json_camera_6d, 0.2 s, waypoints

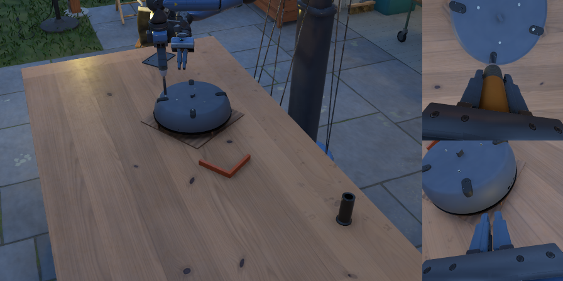R -124 -314 2088, -4 97 -22, -100 -3 5, 10. L -179 -296 1816, 3 81 59, 12 58 -81, 34. Base. Camera 1855, -1 -81 -59
{"right": {"position": [-0.124, -0.314, 2.088], "rotation": [-0.046, -0.222, -0.974, -0.998, -0.028, 0.054], "gripper": 0.010}, "left": {"position": [-0.179, -0.296, 1.816], "rotation": [0.992, -0.094, 0.081, 0.121, 0.578, -0.807], "gripper": 0.034}, "base": [0.000, 0.000, 0.000]}

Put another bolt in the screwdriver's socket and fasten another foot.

{"right": {"position": [-0.124, -0.314, 2.088], "rotation": [-0.045, -0.223, -0.974, -0.998, -0.029, 0.053], "gripper": 0.010}, "left": {"position": [-0.179, -0.292, 1.817], "rotation": [0.992, -0.092, 0.084, 0.121, 0.577, -0.808], "gripper": 0.022}, "base": [0.000, 0.000, 0.000]}
